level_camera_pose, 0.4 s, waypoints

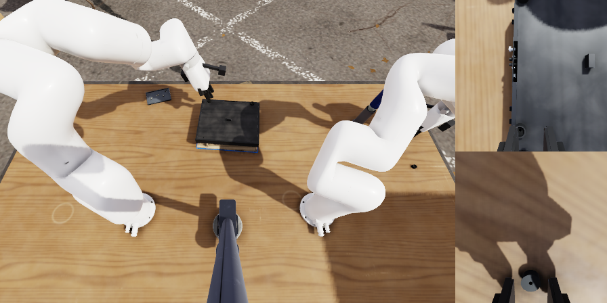R 804 756 482, 0 100 -1, 87 0 50, 30. L -79 640 600, 33 94 -2, -7 0 -100, 22. Head 0 63. Camera 788, 0 89 45, 100 0 0
R701689371500600499587500550030 L480660400533594498493500400022 E500500

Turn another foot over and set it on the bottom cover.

R701690371500600500586500550000 L483657394577564497496500400022 E499500
